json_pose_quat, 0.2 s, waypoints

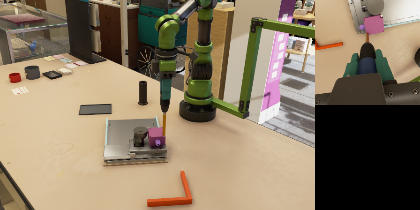R 341 138 246, 0 0 -100, -58 -82 0, 32. Camera 991 820 658, -60 -67 -44, -75 66 2
{"arm": {"position": [0.341, 0.138, 0.246], "rotation": [0.001, 0.953, -0.302, -0.002], "gripper": 0.032}}

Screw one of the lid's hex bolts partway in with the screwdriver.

{"arm": {"position": [0.341, 0.138, 0.242], "rotation": [0.001, 0.953, -0.302, -0.001], "gripper": 0.022}}
